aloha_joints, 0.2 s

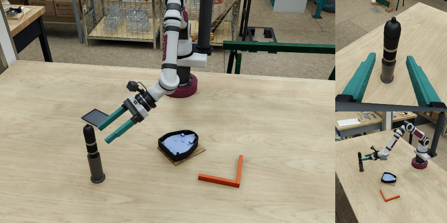R joints -1 43 98 -112 55 -60, 550 -165 174, 51 -72 -47, -81 -59 0, 56. Camera 1242 121 795, -79 -11 -60, -14 99 0
[-0.020, 0.752, 1.713, -1.953, 0.961, -1.040, 0.70]

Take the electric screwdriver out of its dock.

[0.012, 0.789, 1.658, -1.956, 0.934, -1.052, 0.70]
